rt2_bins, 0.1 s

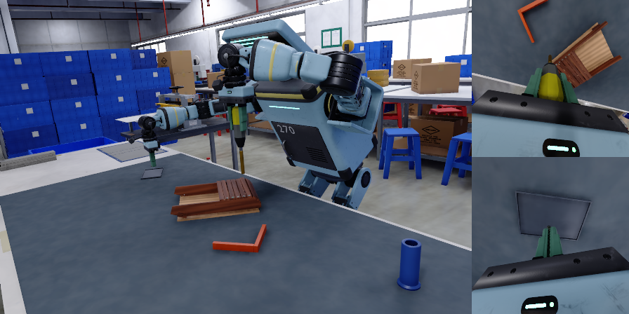R 504 -597 51, -1 2 -100, -17 -99 -2, 2. L 512 154 321, 0 0 -100, 9 -100 0, 33. Base. Camera 1129 1002 513, -56 -79 -27, -80 59 -8

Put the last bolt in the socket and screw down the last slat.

0 132 145 133 142 126 156 246 128 128 128 128 128 128 252 128 128 128
